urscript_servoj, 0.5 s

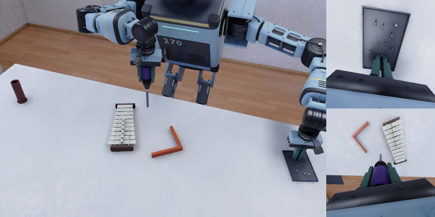R joints 133 17 -84 91 -77 100 -120, 492 -36 268, 0 -1 -100, 26 -96 1, 38. L joints 108 78 -96 80 90 -72 -166, 461 589 15, 0 0 -100, 21 -98 0, 6. Torso joints 370. Base. Camera 1372 341 965, -70 -25 -67, -33 94 0
servoj([2.3225, 0.2912, -1.4665, 1.5822, -1.3457, 1.7402, -2.0875]) # right
rq_move(168) # right
servoj([1.8798, 1.3590, -1.6738, 1.3995, 1.5786, -1.2570, -2.8939]) # left
rq_move(241) # left
set_torso([0.370])
set_base([0.000, 0.000, 0.0000])

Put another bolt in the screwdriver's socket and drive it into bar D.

servoj([2.3240, 0.2906, -1.4654, 1.5807, -1.3441, 1.7421, -2.0877]) # right
rq_move(252) # right
servoj([1.8793, 1.3588, -1.6732, 1.3991, 1.5786, -1.2575, -2.9028]) # left
rq_move(255) # left
